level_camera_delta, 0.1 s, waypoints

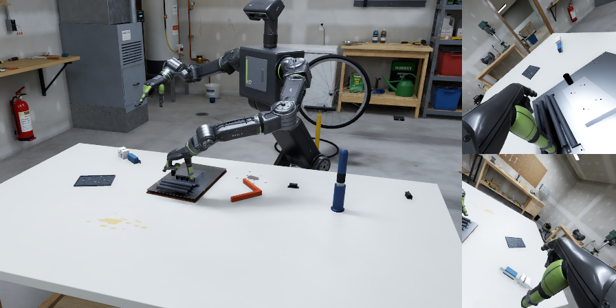R -366 458 1838, -22 94 -26, -62 -34 -70, 72, tips 15 -12 123, 15 106 123, 6 43 75, -10 40 66, -21 39 59. L -204 637 1437, -14 99 8, 92 15 -35, 71, tips 15 12 123, 15 -105 124, 6 -43 75, -10 -40 66, -21 -39 60. Base. Camera 1476, 0 36 93, 100 0 0

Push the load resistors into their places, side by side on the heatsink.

R501499500500500500501t500500500i500501499m500500500r500500500l500500499 L495512502492502485499t500500500i500500500m500500501r500500500l500500500 B500500500
